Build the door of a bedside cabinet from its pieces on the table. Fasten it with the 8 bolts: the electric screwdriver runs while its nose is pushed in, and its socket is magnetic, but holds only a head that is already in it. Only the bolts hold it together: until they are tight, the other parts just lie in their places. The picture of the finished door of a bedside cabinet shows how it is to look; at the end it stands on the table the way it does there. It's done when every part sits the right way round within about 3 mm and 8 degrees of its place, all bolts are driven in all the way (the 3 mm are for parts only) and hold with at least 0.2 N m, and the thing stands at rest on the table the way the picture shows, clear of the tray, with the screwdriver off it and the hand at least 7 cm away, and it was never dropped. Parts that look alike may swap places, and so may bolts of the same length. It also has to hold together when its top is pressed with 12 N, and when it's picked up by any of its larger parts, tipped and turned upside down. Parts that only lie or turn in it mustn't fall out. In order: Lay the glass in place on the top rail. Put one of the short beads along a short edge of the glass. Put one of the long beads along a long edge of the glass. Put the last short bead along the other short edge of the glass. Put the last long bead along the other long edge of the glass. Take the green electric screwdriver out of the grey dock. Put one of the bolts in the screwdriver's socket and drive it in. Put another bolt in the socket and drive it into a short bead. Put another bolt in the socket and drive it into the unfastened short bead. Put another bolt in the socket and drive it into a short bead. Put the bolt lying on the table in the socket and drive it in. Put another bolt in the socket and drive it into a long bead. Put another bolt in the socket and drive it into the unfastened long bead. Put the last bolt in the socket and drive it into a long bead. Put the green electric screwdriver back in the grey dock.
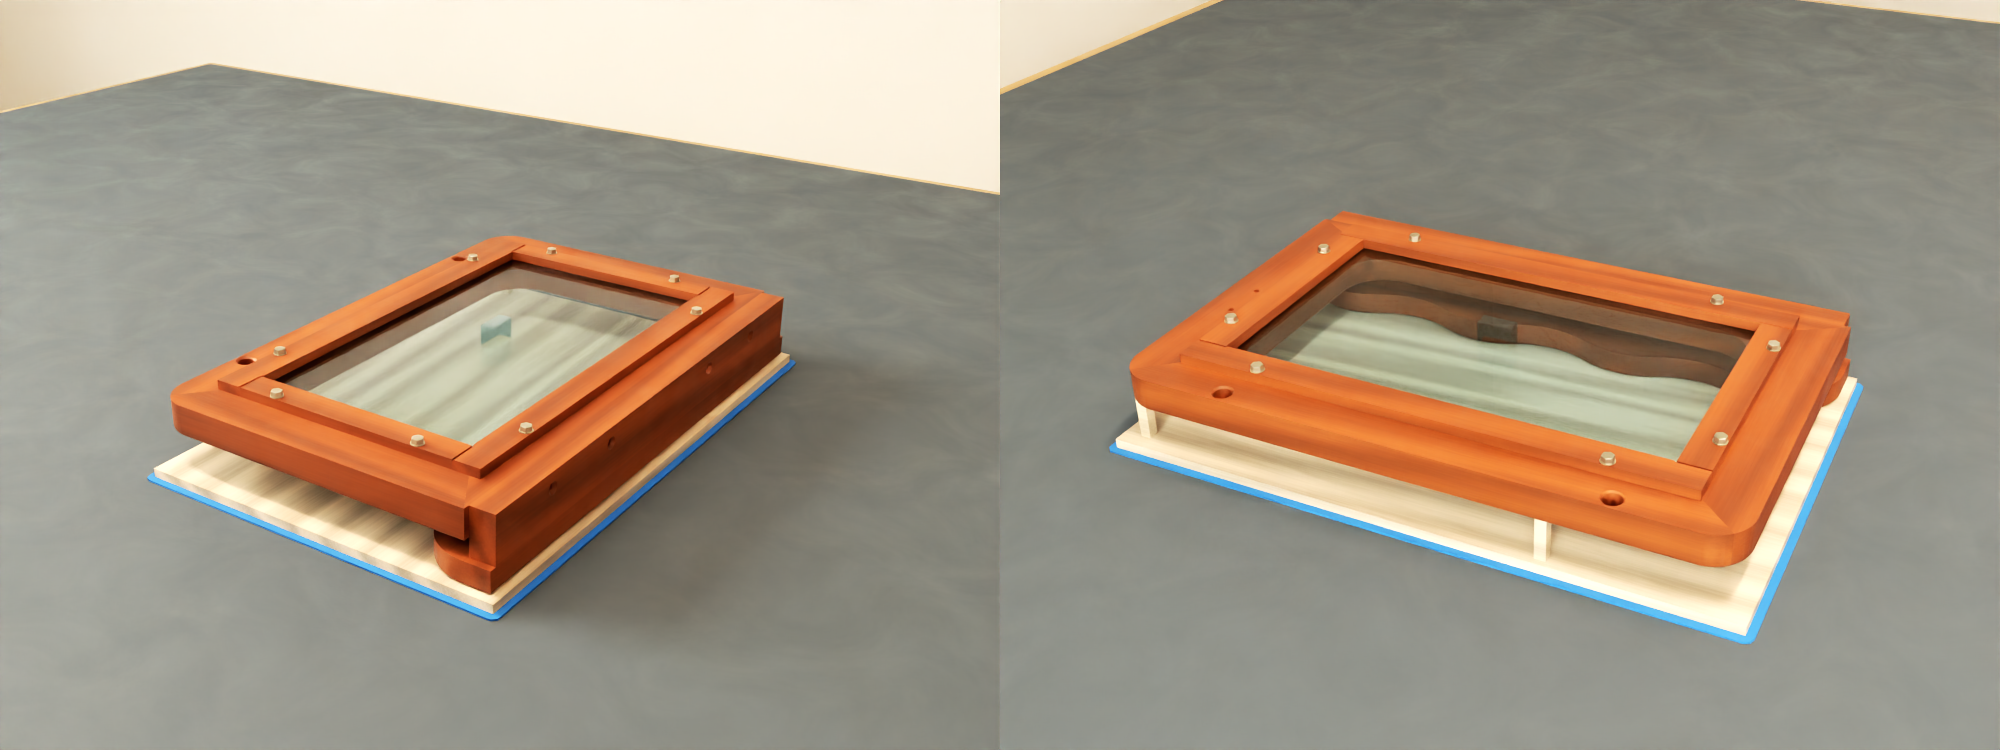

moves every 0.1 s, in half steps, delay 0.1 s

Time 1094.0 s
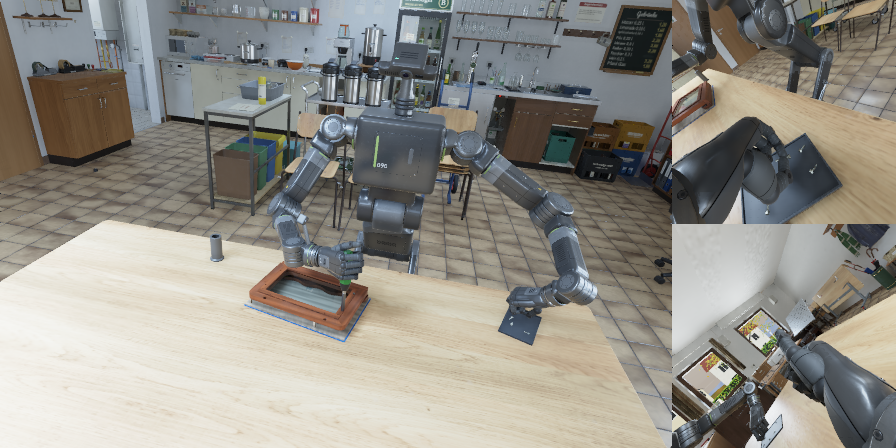C527 R532637478599492515513482402000t566595580i522543573m506538569r489536568l473538571e465650570 L653688491509598518578505437000t518459605i519447607m506455563r490458556l478458551e677620534

Li501505497r500499500
L498498500
hold
hold
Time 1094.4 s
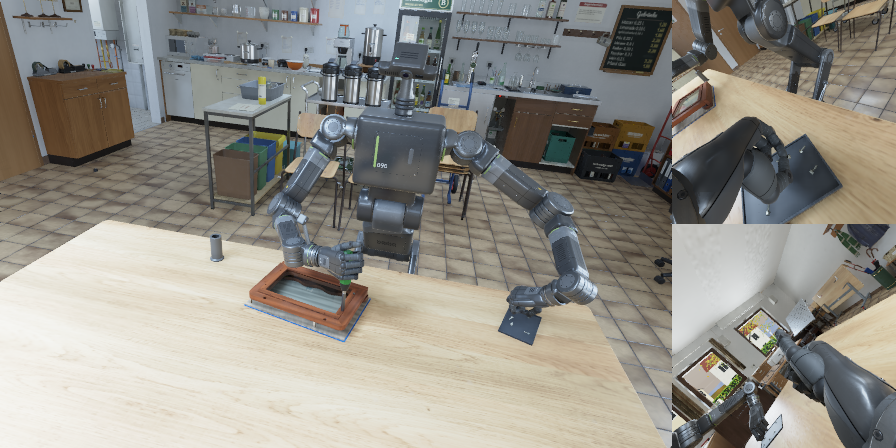C527 R532637478599492515513482402000t566595580i522543573m506538569r489536568l473538571e465650570 L652688491509598519578505437000t518459605i519447607m506455563r490457556l478458551e676620534

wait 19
Lt501495497
hold
hold
hold
hold
hold
hold
hold
hold
hold
hold
hold
hold
hold
hold
hold
hold
Li500505498
hold
hold
hold
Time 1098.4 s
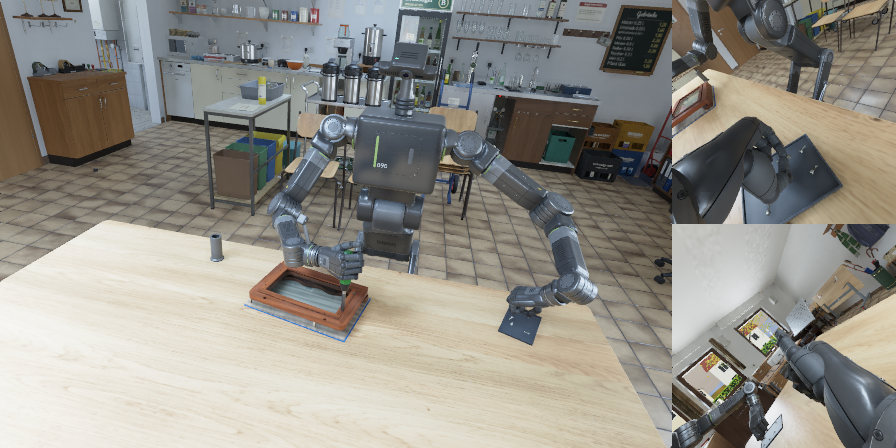C527 R532637478599492515513482402000t566595580i522543573m506538569r489536568l473538571e465650571 L652688491509598519578505437000t518460606i519447608m506455563r490457556l478458551e676620534

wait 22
R498500500 L488496499502496498500
R498494502500500500500 L468496498507488492500
R496484502 L446494494513480489500
R496474500 L430492493517472487500
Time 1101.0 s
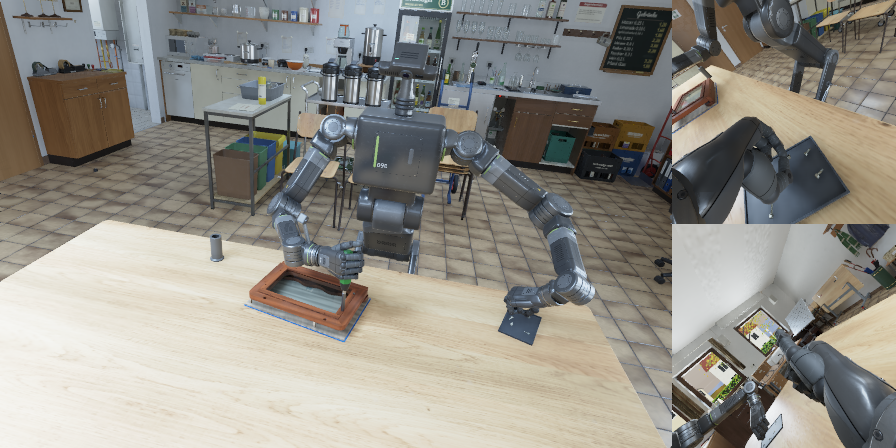C527 R532636478598492515514483402000t566595580i522543572m506538569r489536568l473538571e464650571 L646687490512596525583504445000t518460606i519447608m506455563r490457556l478458551e675621532

R498460502498500502500 L422488493521468487500
R504456506496500504500 L418488492521468487500
R513458519492500501500 L418488492523468488500
R526468532486500497500 L420488495523468488500
